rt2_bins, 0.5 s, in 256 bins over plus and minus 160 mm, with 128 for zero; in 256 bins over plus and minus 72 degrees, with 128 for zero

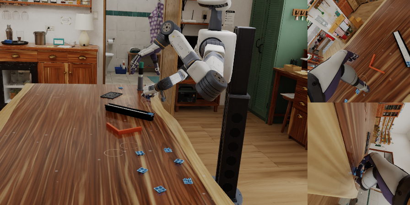R 424 -292 14, 12 -79 -60, 99 15 -1, 0, tips 19 38 106, 19 57 108, 6 44 66, -10 42 59, -21 41 53. L 381 356 306, 0 0 -100, -100 0 0, 96, tips 15 12 123, 21 -106 124, 4 -106 125, -13 -107 122, -28 -104 102. Base. Camera 229 1787 574, 7 -96 -28, -99 -9 5

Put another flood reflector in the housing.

0 126 134 124 128 128 128 255 128 128 128 128 129 128 128 128 128 128 128 128 128 128 128 128 128 128 128 128 128 0 128 128 128 128 128 128 128 128 128 128 128 128 128 128 128 128 128 128
